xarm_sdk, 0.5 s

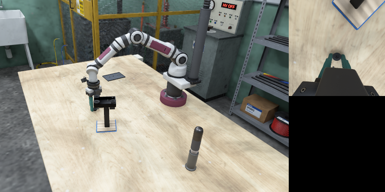R 483 -116 15, 1 0 -100, 97 26 1, 29. Camera 830 913 728, -48 -72 -50, -85 52 6
arm.set_servo_cartesian([482.9, -115.7, 15.3, 179.6, 0.0, 104.9])
arm.set_gripper_position(306)

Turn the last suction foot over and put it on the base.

arm.set_servo_cartesian([481.9, -109.8, 46.0, 179.5, 0.0, 105.0])
arm.set_gripper_position(277)
